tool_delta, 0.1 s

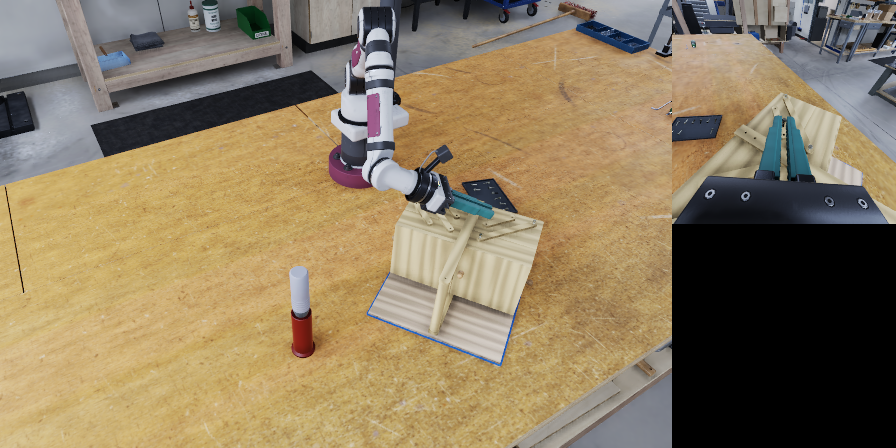R 311 680 797, 91 41 3, 3 0 -100, 6. Camera 880, 1 67 74, 100 -1 0

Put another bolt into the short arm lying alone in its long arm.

R489502503499501500494
